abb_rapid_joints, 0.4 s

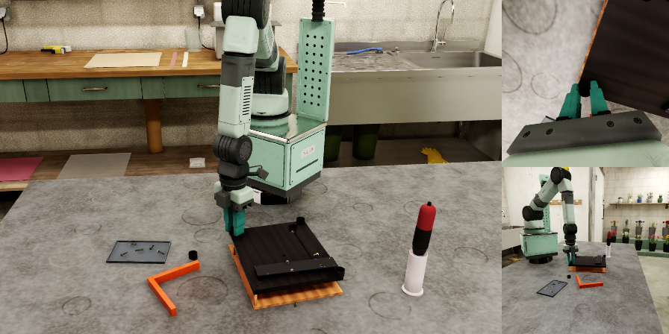R joints -29 46 -4 126 23 8 9, 331 129 65, -1 0 -100, 11 99 0, 21. Camera 1141 840 712, -71 -58 -40, -63 78 0
MoveAbsJ [-28.9,46.5,-4.1,126.4,23.5,7.7,8.9], vmax, fine, tool0;
g_MoveTo 21.1;

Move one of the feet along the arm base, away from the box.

g_MoveTo 36.1;
